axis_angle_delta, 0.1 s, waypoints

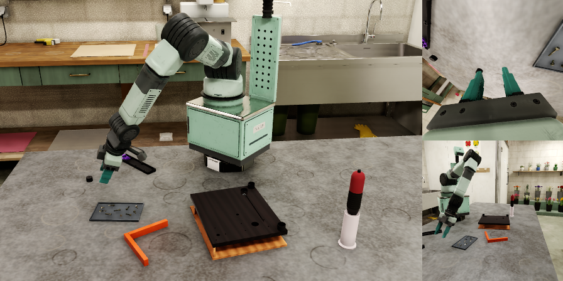R 438 -185 65, 5 -49 -87, 63 69 -35, 42. Camera 1141 841 712, -71 -58 -40, -63 78 0

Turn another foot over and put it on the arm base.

position: -0.6 -8.2 -1.2; rotation: 0.09 -0.84 -0.54 25.5
